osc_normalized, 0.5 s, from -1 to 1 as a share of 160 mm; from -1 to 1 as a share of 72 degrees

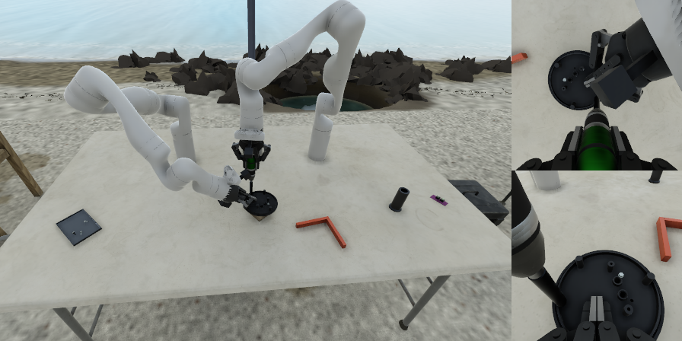R 428 -41 80, -29 69 -66, 92 40 0, 0. L 383 -37 213, 1 0 -100, -18 -98 -1, 30. Camera 1085 -98 741, -78 9 -62, 9 100 2

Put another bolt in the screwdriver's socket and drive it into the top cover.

[0.000, 0.000, 0.000, 0.000, 0.000, 0.000, 1.00, 0.001, 0.003, -0.005, 0.000, 0.000, 0.000, 1.00]
